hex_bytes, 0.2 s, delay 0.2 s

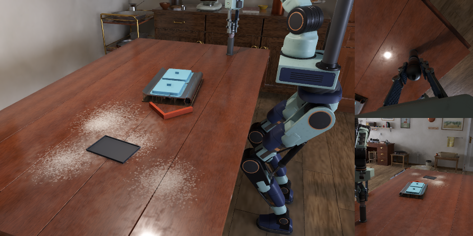R 332 397 1807, 1 100 -1, 83 0 56, 36. Base. Camera 554, 0 49 87, 100 0 0

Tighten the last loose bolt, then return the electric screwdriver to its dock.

800800800800800800CF3800800800
